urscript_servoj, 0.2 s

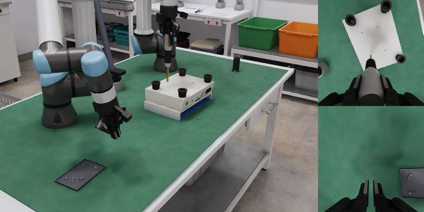R joints -40 -3 129 118 78 -37, 458 -507 114, 2 25 -97, -6 -97 -25, 8. L joints 42 3 91 94 90 109, 358 -23 319, 0 0 -100, 92 -38 0, 34. Camera 1165 -1284 704, -51 75 -43, 83 56 1
servoj([-0.6909, -0.0517, 2.2441, 2.0584, 1.3641, -0.6447]) # right
rq_move(231) # right
servoj([0.7286, 0.0605, 1.5837, 1.6492, 1.5786, 1.9067]) # left
rq_move(152) # left

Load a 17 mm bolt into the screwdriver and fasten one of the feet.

servoj([-0.7035, 0.0217, 2.2083, 2.1088, 1.5015, -0.5009]) # right
rq_move(228) # right
servoj([0.7283, 0.0610, 1.5799, 1.6450, 1.5787, 1.9070]) # left
rq_move(181) # left
